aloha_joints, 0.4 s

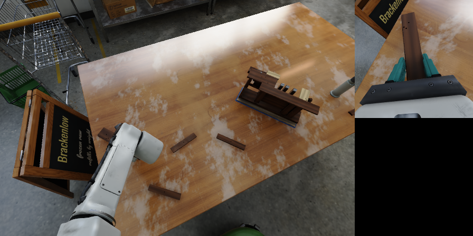R joints -77 67 120 90 -23 -53 94, 777 266 73, 47 34 -81, 60 -80 1, 46. Torso joints 576. Base. Head -24 62. Camera 501 169 718, 43 -19 -88, -41 -91 0
[-1.337, 1.174, 2.086, 1.572, -0.410, -0.917, 1.647, 0.49, 0.576, 0.000, 0.000, 0.000, -0.419, 1.081]

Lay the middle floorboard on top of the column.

[-1.275, 1.250, 1.936, 1.442, -0.932, -1.103, 1.744, 0.38, 0.576, 0.000, 0.000, 0.000, -0.418, 1.081]
